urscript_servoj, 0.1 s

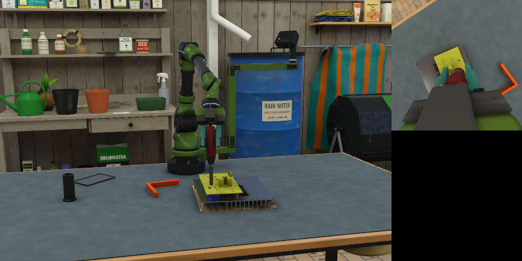R joints -13 5 -7 113 -26 46 21, 428 13 207, 41 -12 -90, -30 -95 -1, 40. Camera 1863 -316 510, -97 19 -17, 19 98 -1
servoj([-0.2344, 0.0832, -0.1264, 1.9699, -0.4497, 0.8048, 0.3677])
rq_move(146)

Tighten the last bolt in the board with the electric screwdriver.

servoj([-0.2350, 0.0854, -0.1268, 1.9733, -0.4536, 0.8039, 0.3730])
rq_move(254)
